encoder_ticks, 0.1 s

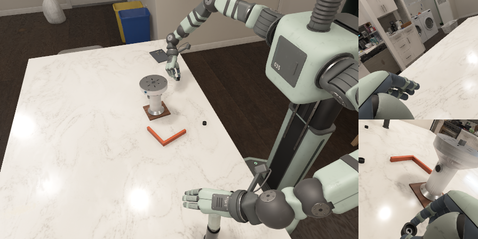R joints 108 67 4 67 -21 -59 -77, 377 -466 847, -28 32 -90, 75 67 0, 8, tips 13 25 105, 13 53 105, 6 37 56, -8 35 50. L joints 140 57 9 93 -6 -30 -51, 539 312 1028, -1 -45 -89, -92 36 -17, 81, tips 13 9 104, 18 -86 105, 4 -88 105, -10 -88 102. Torso joints 770. Base. Camera 692 588 1613, -21 -68 -70, -95 30 -1
3280,2814,2098,2811,1808,1373,1167,8,13,25,105,13,53,105,6,37,56,-8,35,50,3639,2695,2154,3111,1983,1712,1469,81,13,9,104,18,-86,105,4,-88,105,-10,-88,102,770,0,0,2048

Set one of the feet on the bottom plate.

3471,2788,1975,2902,1846,1409,1209,0,13,30,103,14,46,103,6,38,55,-8,35,50,3639,2695,2154,3111,1983,1712,1469,81,13,10,103,18,-88,105,4,-88,105,-10,-88,102,770,0,0,2048
